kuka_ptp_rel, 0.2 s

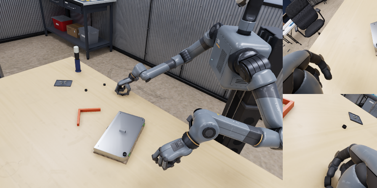R joints 23 33 -43 82 19 -47 60, 632 -174 5, 0 23 -97, 99 -14 -3, 6, tips 17 29 108, 25 60 109, 6 44 70, -13 41 62. L joints -29 42 24 128 39 -70 21, 400 498 185, 0 -1 -100, -96 -29 0, 15, tips 17 -25 107, 26 -68 109, 6 -44 75, -13 -41 66. Torso joints 697. Base. Camera 542 996 848, -3 -82 -57, -100 -3 9

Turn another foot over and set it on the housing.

R: PTP_REL {A1 -0.22, A2 1.80, A3 0.95, A4 -0.49, A5 10.14, A6 5.15, A7 -3.03}
R: GRIP(2.6)
R: SET_thumb({thumb_x 1.0, thumb_y 1.2, thumb_z -0.4})
R: SET_index({index_x 0.0, index_y -1.7, index_z -0.3})
R: SET_ring({ring_x 0.1, ring_y 1.3, ring_z -1.1})
